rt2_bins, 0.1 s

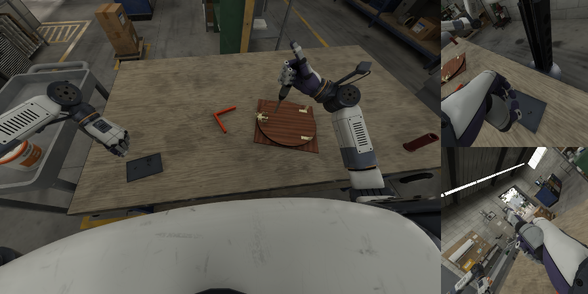R 515 -232 331, -4 100 9, 98 2 17, 0, tips 68 94 80, 21 36 65, 5 32 59, -11 29 56, -27 36 67. L 403 325 126, -21 9 -97, 47 88 -2, 0, tips 18 -37 106, 19 -57 108, 6 -44 74, -10 -40 66, -22 -39 60. Base. Camera 116 -9 608, 49 -6 -87, -13 -99 0

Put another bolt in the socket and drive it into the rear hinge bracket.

0 128 128 128 128 128 128 255 128 128 128 128 128 128 128 128 128 128 128 128 128 128 128 131 126 114 128 128 127 255 128 128 128 128 128 128 128 128 128 128 128 128 128 128 128 128 128 128
